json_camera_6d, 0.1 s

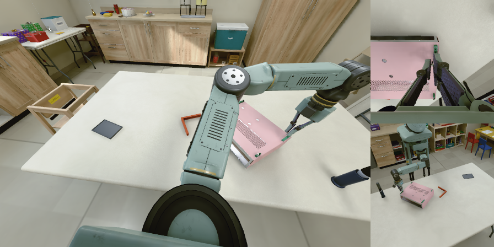R 462 30 539, -10 70 71, 47 66 -58, 5. Base. Camera 574, 0 -66 -75
{"arm": {"position": [0.462, 0.030, 0.539], "rotation": [0.878, -0.274, 0.391, 0.467, 0.664, -0.584], "gripper": 0.005}, "base": [0.000, 0.000, 0.000]}

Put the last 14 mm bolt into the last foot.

{"arm": {"position": [0.481, 0.031, 0.543], "rotation": [0.878, -0.276, 0.391, 0.468, 0.665, -0.582], "gripper": 0.000}, "base": [0.000, 0.000, 0.000]}
